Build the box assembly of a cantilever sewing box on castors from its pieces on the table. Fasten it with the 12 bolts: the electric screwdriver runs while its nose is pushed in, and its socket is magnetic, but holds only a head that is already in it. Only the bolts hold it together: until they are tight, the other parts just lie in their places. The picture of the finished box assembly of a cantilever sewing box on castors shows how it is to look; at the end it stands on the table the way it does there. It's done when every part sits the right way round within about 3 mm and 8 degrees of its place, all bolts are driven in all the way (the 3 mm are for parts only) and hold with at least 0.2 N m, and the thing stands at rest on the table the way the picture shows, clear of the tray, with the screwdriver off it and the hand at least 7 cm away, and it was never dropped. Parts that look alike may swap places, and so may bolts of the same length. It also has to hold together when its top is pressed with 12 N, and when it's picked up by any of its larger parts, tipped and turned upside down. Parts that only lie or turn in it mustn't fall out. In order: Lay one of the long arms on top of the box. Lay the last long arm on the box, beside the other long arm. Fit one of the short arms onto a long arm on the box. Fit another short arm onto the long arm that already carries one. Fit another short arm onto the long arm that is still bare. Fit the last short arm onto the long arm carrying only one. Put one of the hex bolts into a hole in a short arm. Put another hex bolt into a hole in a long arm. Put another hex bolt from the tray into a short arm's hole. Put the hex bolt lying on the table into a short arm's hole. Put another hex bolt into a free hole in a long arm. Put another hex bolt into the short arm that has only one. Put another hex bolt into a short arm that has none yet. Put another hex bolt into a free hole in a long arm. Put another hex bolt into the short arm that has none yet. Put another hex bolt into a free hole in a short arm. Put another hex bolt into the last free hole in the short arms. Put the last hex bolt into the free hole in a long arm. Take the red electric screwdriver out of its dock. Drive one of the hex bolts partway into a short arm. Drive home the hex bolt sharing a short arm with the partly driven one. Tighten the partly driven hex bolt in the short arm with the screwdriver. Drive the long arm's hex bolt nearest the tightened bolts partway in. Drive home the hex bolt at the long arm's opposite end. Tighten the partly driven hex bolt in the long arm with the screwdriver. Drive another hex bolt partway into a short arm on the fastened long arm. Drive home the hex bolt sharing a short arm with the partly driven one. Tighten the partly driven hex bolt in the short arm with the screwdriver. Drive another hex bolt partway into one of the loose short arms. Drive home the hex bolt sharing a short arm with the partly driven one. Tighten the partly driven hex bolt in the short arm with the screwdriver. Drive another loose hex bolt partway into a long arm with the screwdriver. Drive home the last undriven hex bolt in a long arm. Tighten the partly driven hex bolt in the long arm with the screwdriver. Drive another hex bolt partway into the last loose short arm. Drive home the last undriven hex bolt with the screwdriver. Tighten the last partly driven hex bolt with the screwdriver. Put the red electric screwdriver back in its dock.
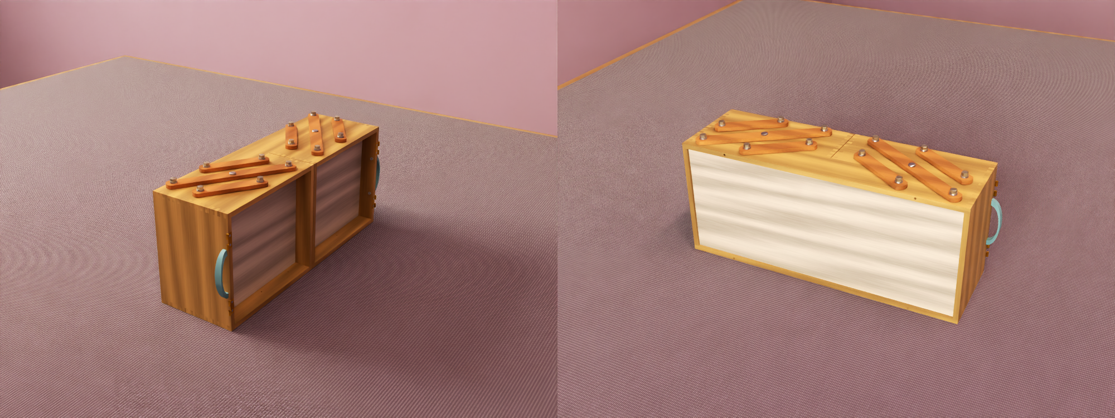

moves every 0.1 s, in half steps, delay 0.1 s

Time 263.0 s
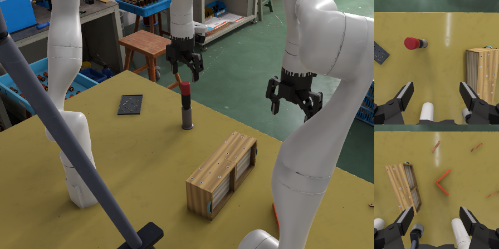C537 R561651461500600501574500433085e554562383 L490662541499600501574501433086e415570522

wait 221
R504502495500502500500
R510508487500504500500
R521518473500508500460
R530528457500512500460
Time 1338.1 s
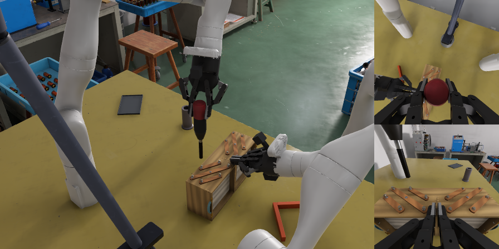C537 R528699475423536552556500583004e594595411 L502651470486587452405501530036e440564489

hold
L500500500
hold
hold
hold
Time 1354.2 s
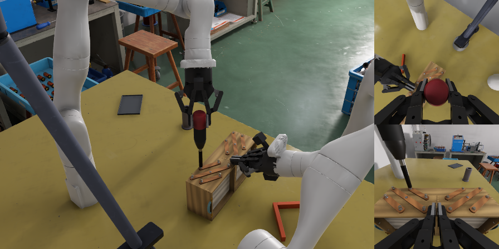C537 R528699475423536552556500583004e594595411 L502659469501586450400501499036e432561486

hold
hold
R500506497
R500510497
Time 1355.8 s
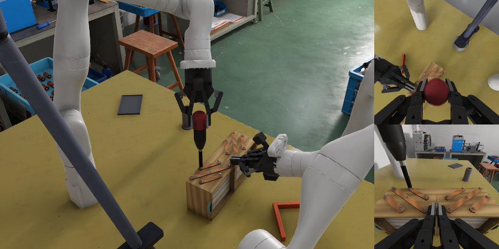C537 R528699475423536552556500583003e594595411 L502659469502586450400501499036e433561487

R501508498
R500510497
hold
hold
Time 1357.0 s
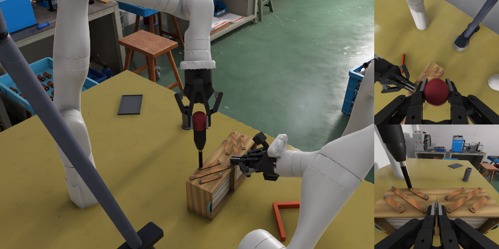C537 R528699475423536552556500583003e594595411 L502660469502587450400502499036e432561486

R500510497
R501508498
R500510500
R501508498 L500502500
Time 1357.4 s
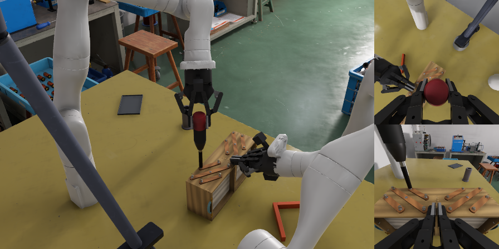C537 R528699475423536552556500583003e594595411 L502660469502587450400502499036e432561486

R500510497 L500498500
L500496500
L499498502
hold
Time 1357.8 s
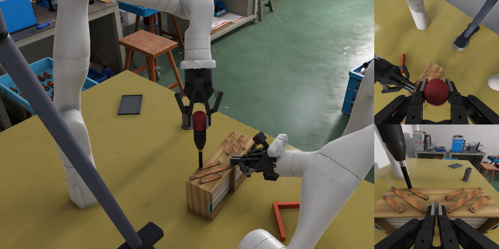C537 R528699475423536552556500583004e594595411 L502659469502587450400501499036e432561486

R500508497
R500510497
hold
hold
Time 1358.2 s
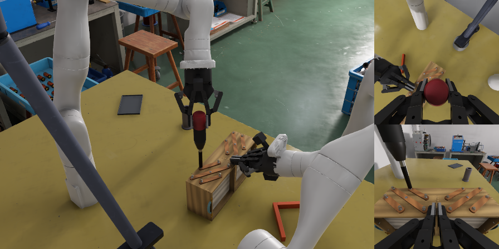C537 R528699475423536552556500583004e594595411 L502659469502586450400502499036e432561487

hold
hold
L500496500
L500494500
L500486500
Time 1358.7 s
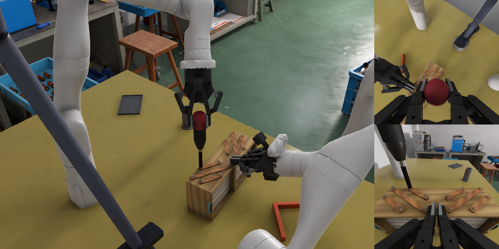C537 R528699475423536552556500583004e594595411 L502659469502586450400502499036e432561487

L500478500
L503474502
R500508497 L509474504
R500512497 L521472509
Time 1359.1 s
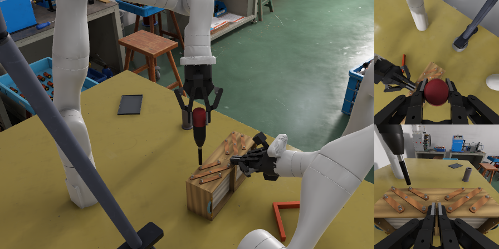C537 R528699475423536552556500583004e594595411 L502656469501587450400501499036e432561486

L536478515
R500510497 L545484520
L550490520
L545492517
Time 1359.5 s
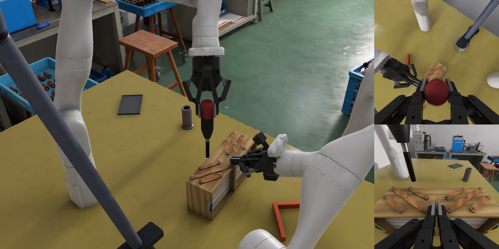C537 R528699475423536552556500583004e595595411 L509651472501587450400501499036e437563488

L532496511
R500508497 L518496506
R498510499 L509498502
L504498501
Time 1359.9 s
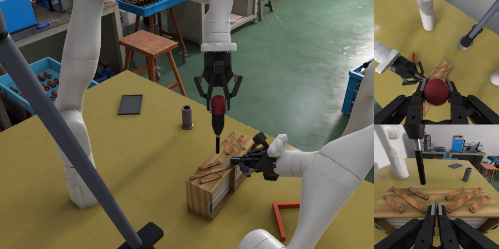C537 R528699475423536552556500583003e594595411 L516650475501587450400501499036e443565491

R500508497
hold
hold
hold
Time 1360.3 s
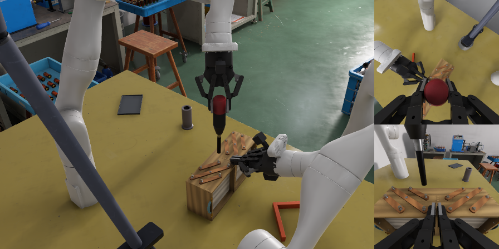C537 R528699475423536552556500583004e594595411 L516650475501587450400501499036e443565491

hold
hold
hold
hold
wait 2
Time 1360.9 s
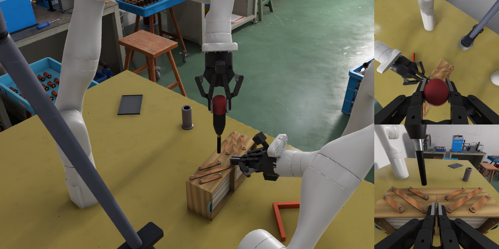C537 R528699475423536552556500583004e594595411 L516650475501587450400501499036e443565491

hold
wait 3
R500510497
hold
hold
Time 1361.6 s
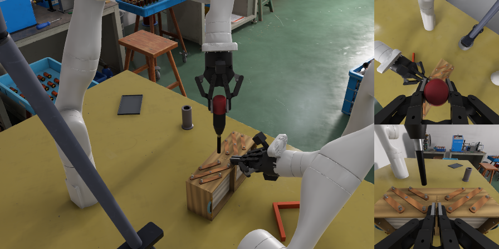C537 R528699475423536552556500583004e594595411 L516650475501587450400501499036e443565491

hold
hold
hold
hold
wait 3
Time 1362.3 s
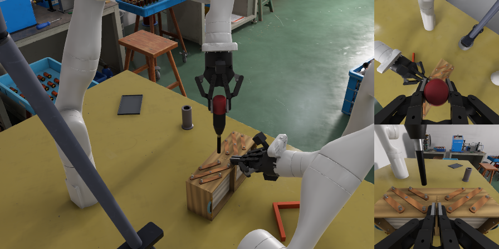C537 R528699475423536552556500583004e594595411 L516650475501587450400501499036e443565491

hold
R501508498
hold
R501510498
hold
R500512497
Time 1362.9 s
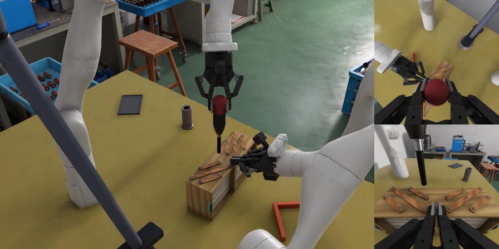C537 R528699475423536552556500583003e594595411 L516650475501587450400501499036e443565491

hold
R500510497
hold
R500508497
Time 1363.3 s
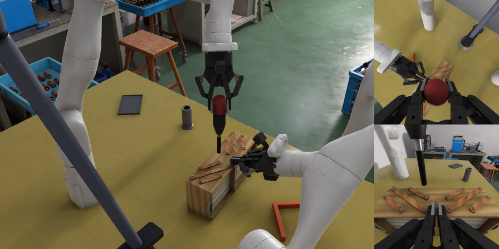C537 R528699475423536552556500583003e595595411 L516650475501587450400501499036e443565491

hold
hold
hold
hold
R500510497
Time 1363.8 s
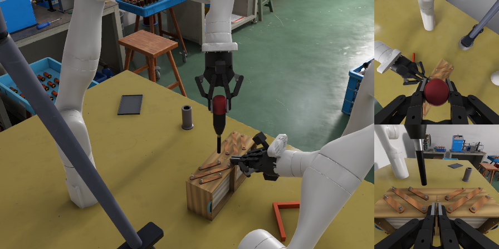C537 R528699475423536552556500583004e594595411 L516650475501587450400501499036e443565491

R501508498
R500510497
hold
hold
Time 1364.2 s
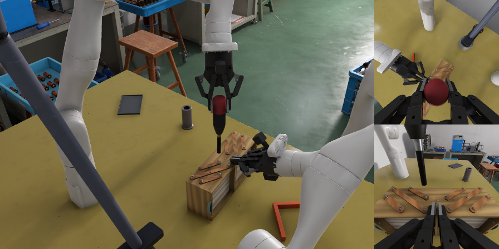C537 R528699475423536552556500583004e594595411 L516650475501587450400501499036e443565491

hold
hold
hold
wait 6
L500500500500496500500
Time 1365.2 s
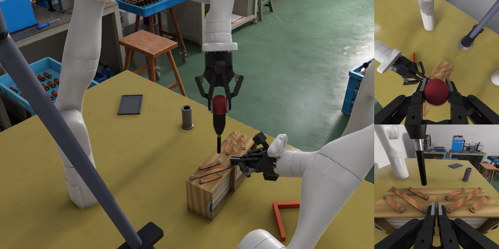C537 R528699475423536552556500583004e594595411 L516650475501587450400501499036e443565491

L499500502500490500500
R501508498 L499500502500482500500
R500510500 L499500502500474500500
L500500500500466500500
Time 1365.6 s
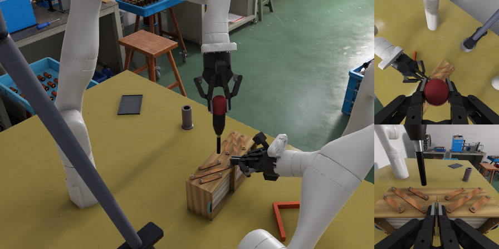C537 R528699475423536552556500583003e594595411 L516651475506586450400501490036e441564490

R500510497 L499498502501464498500
L500500503501466498500
L502500501500472500500
L500498500500480500500
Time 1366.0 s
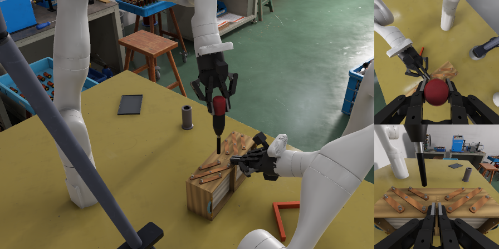C537 R528699475423536552556500583004e594595411 L516651475518586453406501466036e433561486

L500498500500488500500
L500498500500494500500
hold
hold
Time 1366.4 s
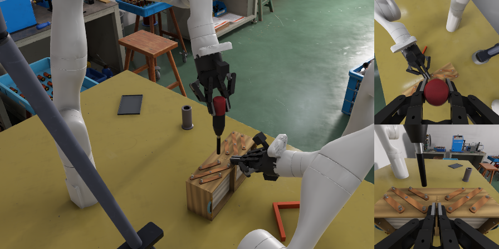C537 R528699475423536552556500583004e594595411 L516651476522586455409501458036e429560485

hold
hold
hold
hold
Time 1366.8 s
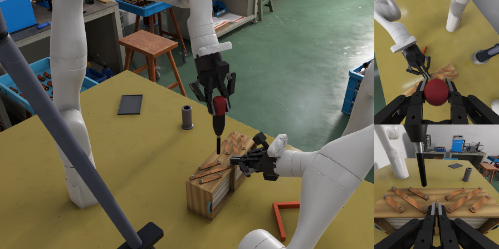C537 R528699475423536552556500583004e594595411 L516651476522586455409501459036e429560485

hold
hold
hold
hold
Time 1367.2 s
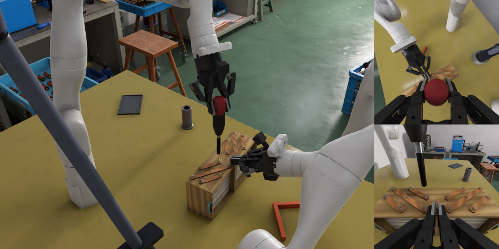C537 R528699475423536552556500583003e594595411 L516651476522586455409501459036e429560485

hold
hold
hold
hold
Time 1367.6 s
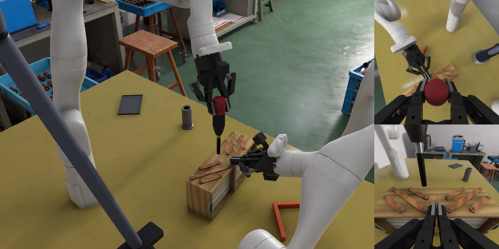C537 R528699475423536552556500583004e594595411 L516651476522586455409501459036e429560485

hold
hold
hold
hold
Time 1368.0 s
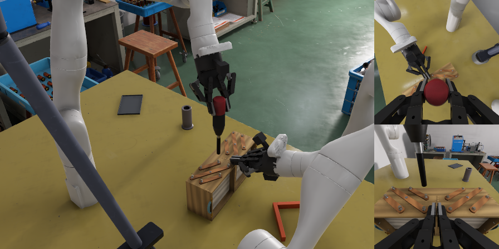C537 R528699475423536552556500583004e594595411 L516651476522586455409501459036e429560485

hold
hold
hold
hold
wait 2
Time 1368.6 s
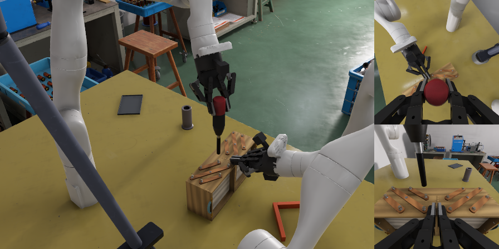C537 R528699475423536552556500583003e594595411 L516651476522586455409501459036e429560485

hold
hold
hold
hold
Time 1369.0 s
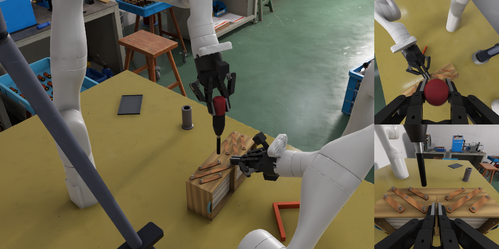C537 R528699475423536552556500583004e594595411 L516651476522586455409501459036e429560485

hold
hold
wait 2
R500512497
hold
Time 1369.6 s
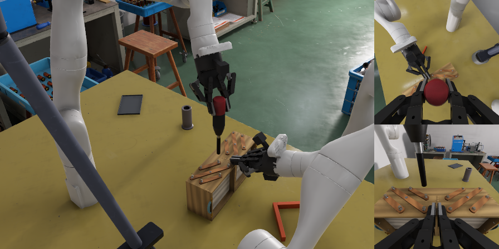C537 R528699475423536552556500583004e594595411 L516651476522586455409501459036e429560485

hold
hold
hold
hold
R501510498
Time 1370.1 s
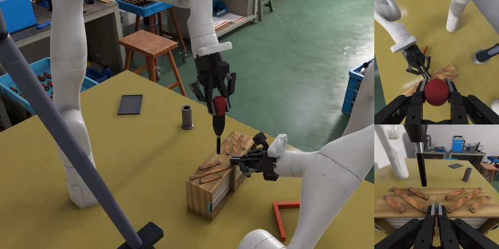C537 R528699475423536552556500583004e595595411 L516651476522586455409501459036e429560485

R500512497
R501510498
hold
hold
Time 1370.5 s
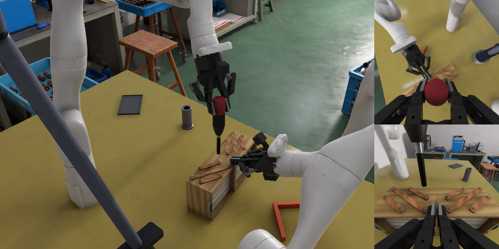C537 R528699475423536552556500583003e595595411 L516651476522586455409501459036e429560485

R500512497
R501510498
hold
hold
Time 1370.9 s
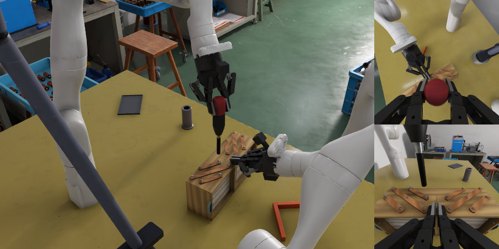C537 R528699475423536552556500583003e595595411 L516651476522586455409501459036e429560485

R500512497 L499504502
R501510498 L499510502
L500514500
L500512500
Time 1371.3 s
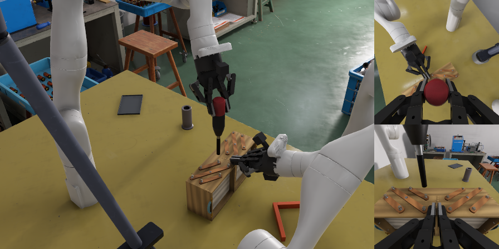C537 R528699475423536552556500583003e595595411 L516652476522586455409501459036e430560485

L500512500
L500512500
L500514500
L500512500
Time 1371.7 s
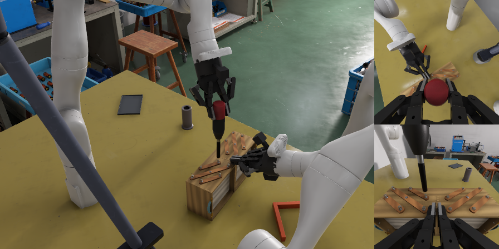C537 R528699475423536552556500583004e594595411 L516655476522586455409501459036e430561485

L500512500
R500510497 L500512500
R500508497 L499508502
R500510497
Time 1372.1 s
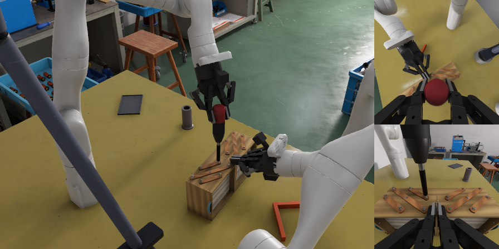C537 R528699475423536552556500583004e594595411 L516658475522586455409501459036e431561486

hold
hold
hold
hold
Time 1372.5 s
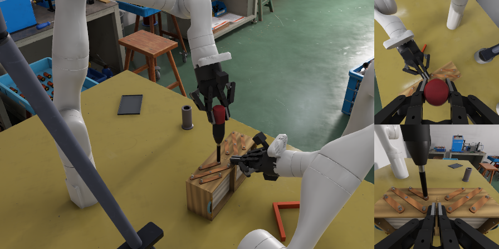C537 R528699475423536552556500583004e594595411 L516659476522586454409501459036e431561486

hold
hold
hold
hold
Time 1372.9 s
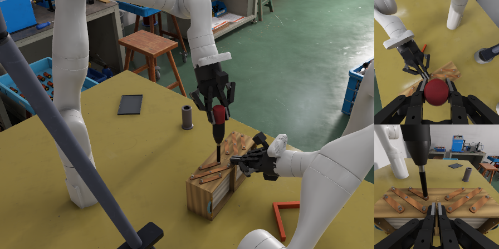C537 R528699475423536552556500583004e594595411 L516659476522586454409501459036e431561486

hold
R500508497
R500510497
L500500500
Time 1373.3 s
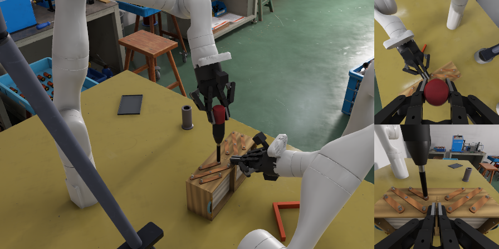C537 R528699475423536552556500583004e594595411 L516659476522586454409501459036e431561486

L500504500
L500510500
hold
hold
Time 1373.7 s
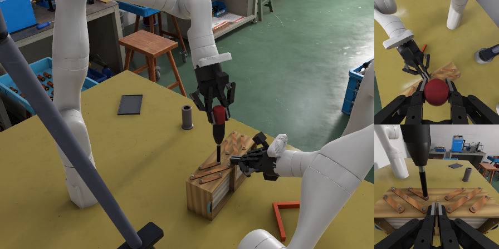C537 R528699475423536552556500583004e594595411 L516659476522586454409501459036e432561486

hold
L499508502
hold
hold
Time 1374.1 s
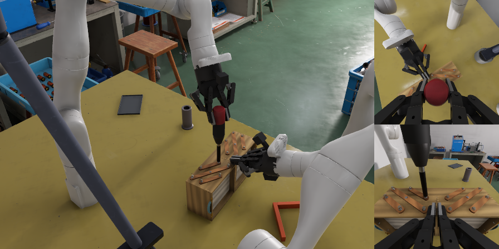C537 R528699475423536552556500583004e594595411 L516659476522586454409501459036e432561486

hold
hold
L500508500
hold
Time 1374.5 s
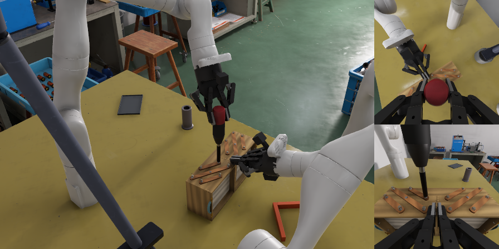C537 R528699475423536552556500583004e594595411 L516659476522586454409501459036e432561486

L502510501
hold
L500510500
hold
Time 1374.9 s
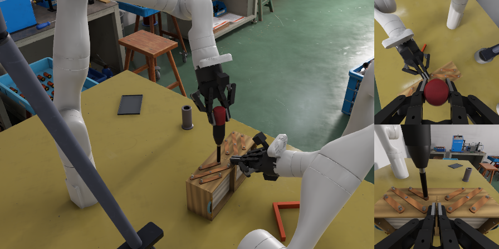C537 R528699475423536552556500583004e594595411 L517660476522586454409501459036e432561486

hold
hold
hold
hold
